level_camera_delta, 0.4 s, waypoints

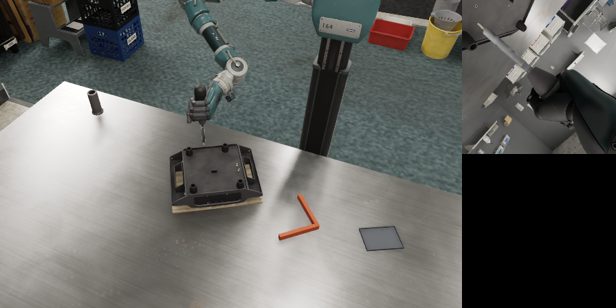R -147 756 925, -97 12 -21, 23 24 -94, 0, tips 37 65 102, 19 34 73, 5 33 73, -9 28 70, -21 27 69. Base. Camera 1010, 0 71 70, 100 -1 0

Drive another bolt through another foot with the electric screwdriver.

R480500496500500499500t498507496i503508480m500510483r498512481l499513479
